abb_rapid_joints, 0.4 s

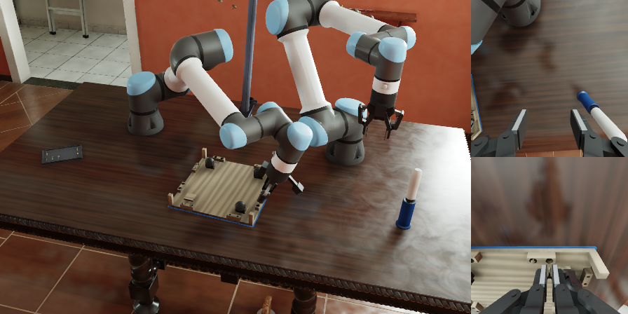R joints 48 51 55 88 103 145, 482 179 69, -3 -37 -93, 100 -9 0, 6. L joints -46 -35 124 89 90 -51, 329 504 276, 0 0 -100, 9 100 0, 56. Camera 1724 401 1075, -80 -20 -56, -25 97 1
T_ROB_R: MoveAbsJ [48.5,50.7,55.4,88.0,102.7,145.5], vmax, fine, tool0;
T_ROB_R: g_MoveTo 6.1;
T_ROB_L: MoveAbsJ [-46.0,-34.8,124.1,89.3,89.8,-51.1], vmax, fine, tool0;
T_ROB_L: g_MoveTo 55.7;

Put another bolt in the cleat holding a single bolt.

T_ROB_R: MoveAbsJ [48.5,51.0,56.3,89.4,102.7,145.5], vmax, fine, tool0;
T_ROB_R: g_MoveTo 0.3;
